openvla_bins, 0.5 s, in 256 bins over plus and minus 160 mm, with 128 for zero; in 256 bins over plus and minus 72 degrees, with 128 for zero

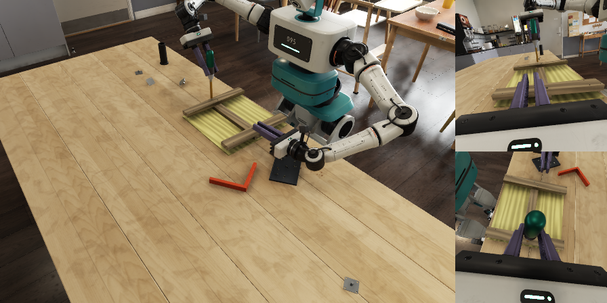R -68 -333 1396, 40 90 17, -76 43 -49, 32. L 114 -94 1257, -66 -46 60, 75 -43 50, 13. Base. Camera 839, -1 -76 -65

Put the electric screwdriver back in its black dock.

116 110 135 125 109 129 0 128 128 128 128 128 128 26 128 128 128
